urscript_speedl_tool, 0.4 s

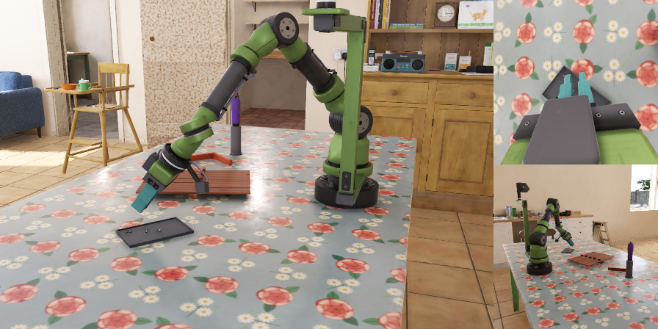R -235 363 985, -60 79 11, 18 0 98, 14. Camera 426, 0 27 96, 100 0 0

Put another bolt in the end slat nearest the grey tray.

speedl(in_tool([-0.015, -0.027, 0.027, 0.00, 0.08, 0.01]), a=5)
rq_move(217)
